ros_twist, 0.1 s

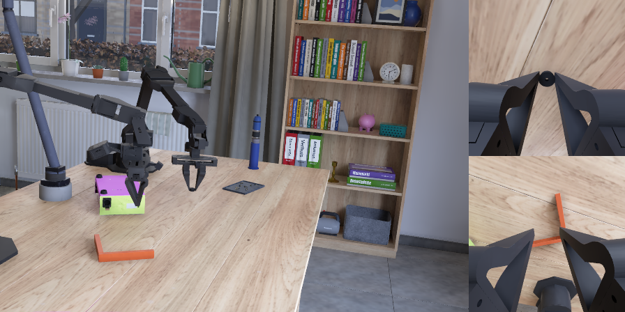R 413 -318 902, -1 4 -100, 36 -93 -4, 33. L 403 176 803, -2 -3 -100, -91 -42 3, 19. Camera 897 -1465 1298, -21 95 -22, 97 23 7

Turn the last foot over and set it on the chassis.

right_twist: {linear: {x: -0.052, y: 0.121, z: -0.035}, angular: {x: 0.48, y: 0.29, z: -0.12}}
right_gripper: {position: 0.033}
left_twist: {linear: {x: -0.065, y: -0.074, z: 0.005}, angular: {x: -0.46, y: 0.36, z: -0.06}}
left_gripper: {position: 0.016}
